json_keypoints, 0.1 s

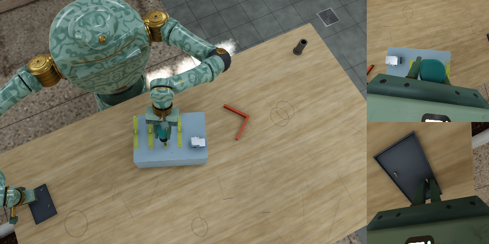R 492 -550 15, 0 0 -100, -15 -99 0, 12. L 547 70 298, 41 -23 -88, -50 -86 0, 33. Base. Camera 863 8 1384, -29 13 -95, 43 90 0
{"right": {"points": [492.0, -550.4, 135.0, 494.6, -534.0, 15.1, 489.7, -565.7, 15.0]}, "left": {"points": [498.3, 98.1, 404.3, 533.9, 47.0, 298.2, 560.8, 93.2, 298.5]}, "base": [0.0, 0.0, 0.000]}

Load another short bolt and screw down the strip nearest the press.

{"right": {"points": [491.5, -550.0, 134.4, 493.8, -535.6, 14.4, 489.6, -563.4, 14.3]}, "left": {"points": [498.0, 97.9, 404.9, 542.0, 61.4, 298.9, 552.3, 79.1, 299.0]}, "base": [-0.1, 0.0, 0.000]}
